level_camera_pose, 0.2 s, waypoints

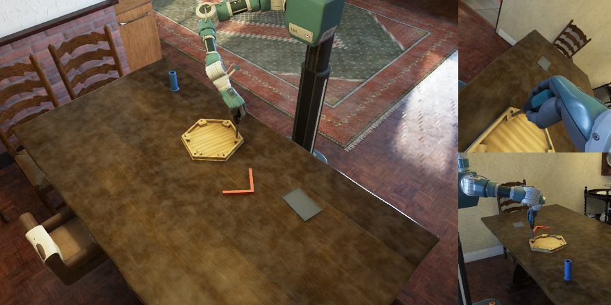R 17 1076 1258, 4 100 0, 68 -3 -73, 25, tips 15 26 124, 24 64 125, 6 67 125, -10 43 56, -22 42 51. Base. Camera 2011, -1 72 69, 100 2 0
R504769565504600500568497427025t500500500i500500500m500500500r500500500l500500500 B500500500

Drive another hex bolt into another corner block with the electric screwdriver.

R504770565504600501568498427010t502530489i497489496m500482492
